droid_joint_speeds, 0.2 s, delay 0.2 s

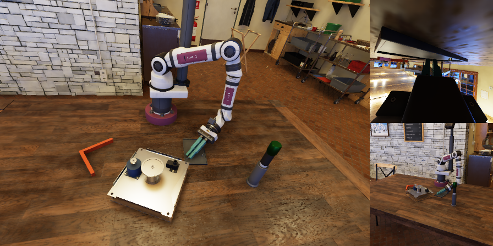R joints -57 61 115 -88 75 -25, 300 99 776, 52 -71 -47, 81 59 0, 6. Camera 755 -66 1329, -75 20 -62, 17 98 11

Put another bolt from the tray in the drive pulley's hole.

[0.18, -0.43, 0.20, 0.05, -0.08, 0.34, 1.00]
